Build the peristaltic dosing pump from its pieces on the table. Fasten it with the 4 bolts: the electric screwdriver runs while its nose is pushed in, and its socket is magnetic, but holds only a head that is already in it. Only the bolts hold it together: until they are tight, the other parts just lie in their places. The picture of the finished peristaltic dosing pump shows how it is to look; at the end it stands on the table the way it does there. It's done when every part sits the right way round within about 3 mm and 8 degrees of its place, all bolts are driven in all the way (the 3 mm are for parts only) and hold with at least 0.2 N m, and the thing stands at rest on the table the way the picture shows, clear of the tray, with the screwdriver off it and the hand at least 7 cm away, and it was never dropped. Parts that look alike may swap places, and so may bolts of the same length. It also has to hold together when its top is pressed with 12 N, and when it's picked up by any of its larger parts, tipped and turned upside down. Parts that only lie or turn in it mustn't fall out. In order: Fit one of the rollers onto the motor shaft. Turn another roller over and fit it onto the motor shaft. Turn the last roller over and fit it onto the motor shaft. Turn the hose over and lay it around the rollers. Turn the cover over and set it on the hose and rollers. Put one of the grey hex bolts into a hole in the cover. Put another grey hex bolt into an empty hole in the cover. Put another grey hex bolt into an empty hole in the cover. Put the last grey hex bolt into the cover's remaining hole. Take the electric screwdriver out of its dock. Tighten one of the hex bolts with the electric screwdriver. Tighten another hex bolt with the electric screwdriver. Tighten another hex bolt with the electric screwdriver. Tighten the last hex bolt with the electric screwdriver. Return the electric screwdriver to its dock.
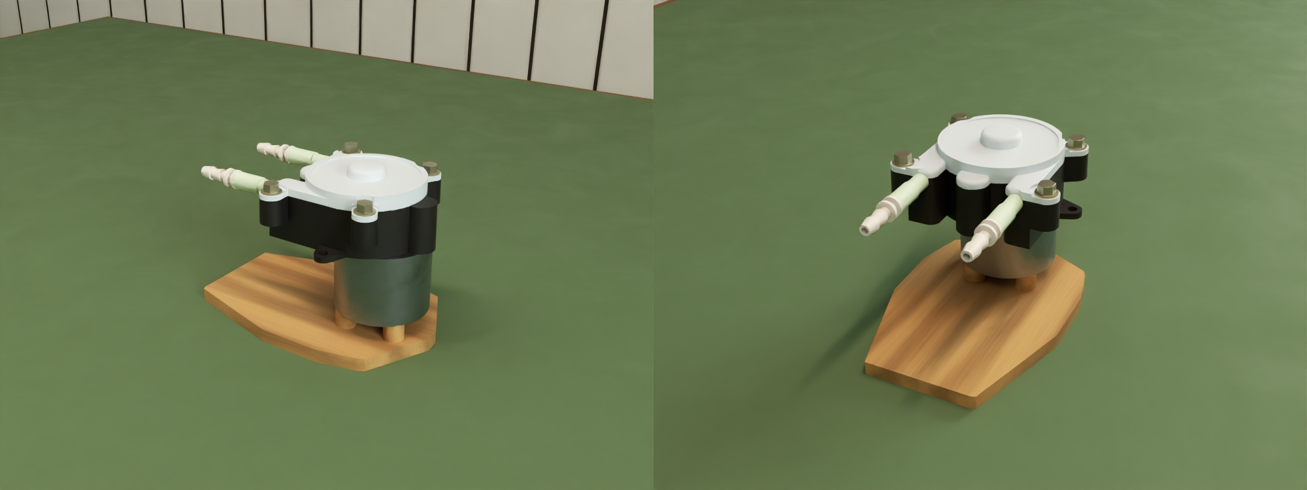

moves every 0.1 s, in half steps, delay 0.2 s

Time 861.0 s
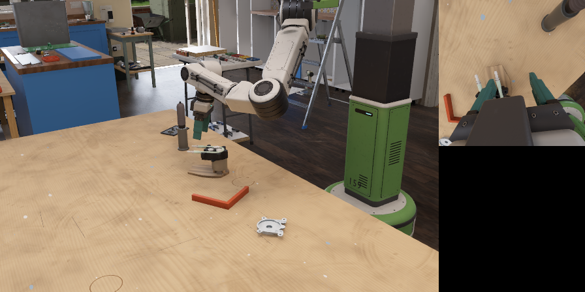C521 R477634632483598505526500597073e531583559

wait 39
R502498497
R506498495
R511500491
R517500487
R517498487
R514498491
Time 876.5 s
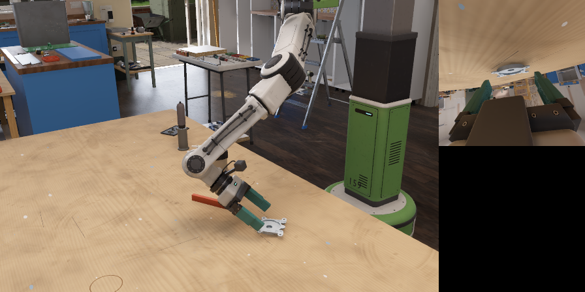C521 R524653516576561479526500596094e539563545

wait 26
R502502501
R502506501
R500512500
R500518500
R500518500
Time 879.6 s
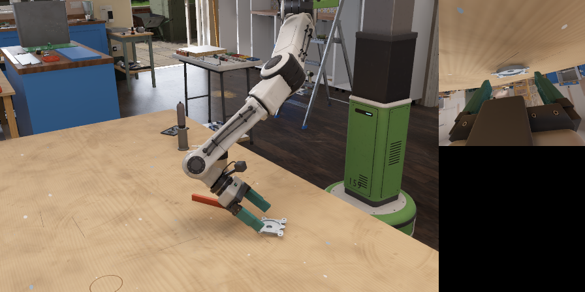C521 R524654516576562479526500596094e539563546

R498512499
R498506499
hold
hold
R500500500500500500494
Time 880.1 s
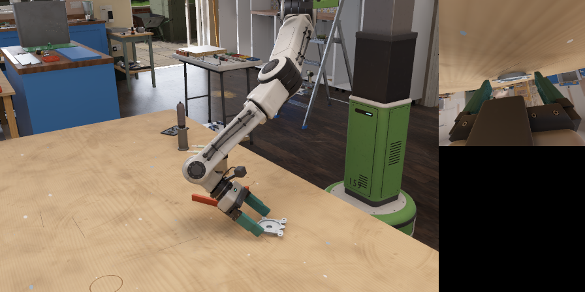C521 R524658516576562479526500596094e537566547

hold
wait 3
R502500501500500500494
hold
R500498500500500500494
R500498500
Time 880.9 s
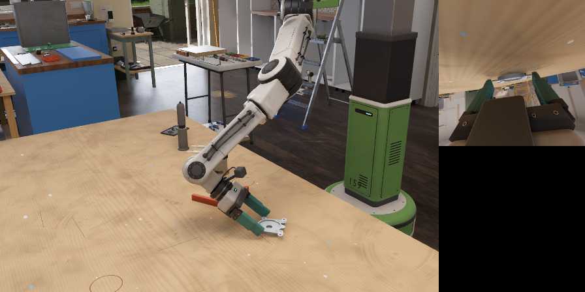C521 R524658516576562479526500596082e537566547

hold
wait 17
R500496500
R500492500500500503500
R503486500502500511500
R503482500505500521500
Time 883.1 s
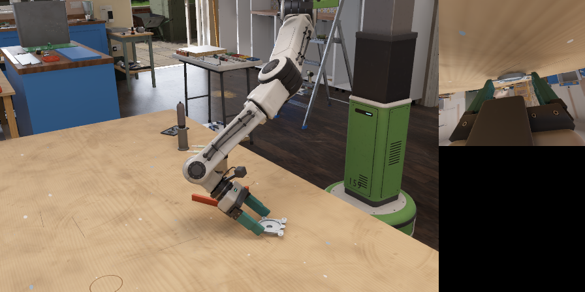C521 R524658516576562479526500596082e538566547

R504478498509500529500
R506480499510500534500
R507482497510500537500
R505482496510500537500
R504484498510498537500
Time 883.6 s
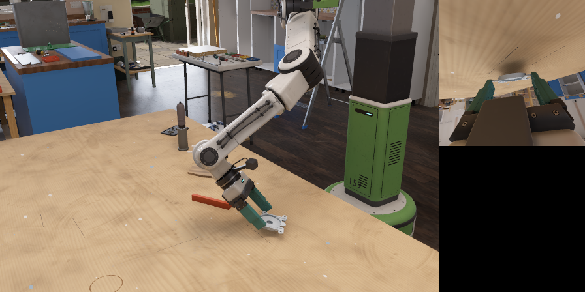C521 R524653515565574482527501596082e553558541

R503484500510498537500
R503486500512500538500
R503486500512500538500
R503488500510500537500
R503490500510500537500
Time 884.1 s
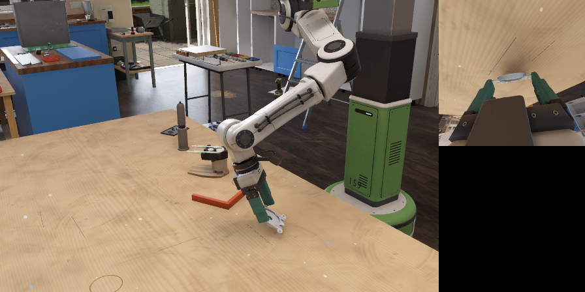C521 R526649515532594491526501596082e576554540

R504492501510500537500
R504494501509500539500
R503494500509500539500
R503494500512500538500
R501496498512500538500
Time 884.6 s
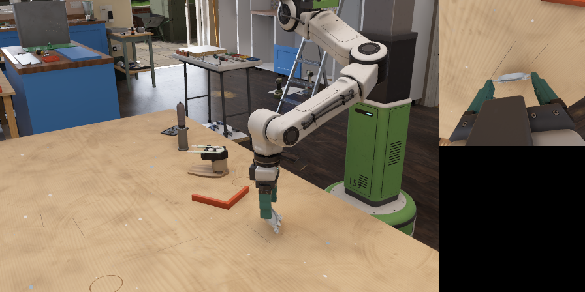C521 R526647515502600499526500597082e597559548

R503498500510500537500
R503498500510500537500
R503500500509500539500e529548545
R502502501509498539500
R502502501510498537500
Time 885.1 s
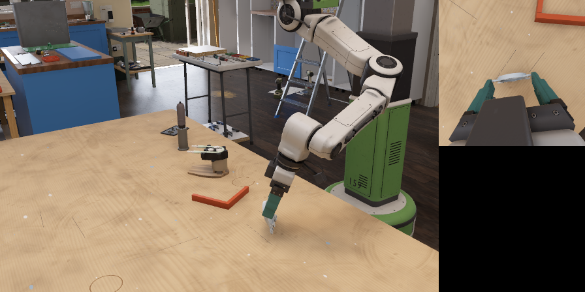C521 R527645515465593510526500596082e610570559

R502502501510500537500
R503504500510500537500
R502506501510500537500
R500506500510500537500
R500508500510500537500
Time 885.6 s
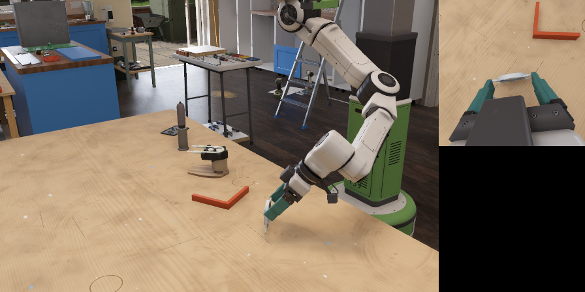C521 R528646515435574517526500597082e611584571

R500508500508500533500
R503512500505500521500
R507514497500500503500
R512514497496500485500
R518512496493500473500
